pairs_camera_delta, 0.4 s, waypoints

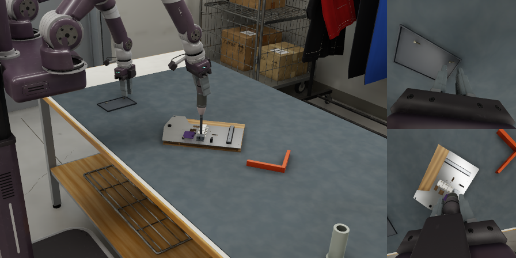R 35 -142 1697, 21 81 55, 51 39 -77, 36. L -299 -164 2104, 2 91 42, 51 -37 78, 24. Base. Camera 845, 2 -89 -45

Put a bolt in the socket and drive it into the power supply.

R: position x=+1 y=+1 z=+0 rotation rx=+0.1 ry=-0.1 rz=+0.2 grip=-10 | L: position x=+0 y=+0 z=+0 | base forward=+0 left=+0 turn_left=+0.0
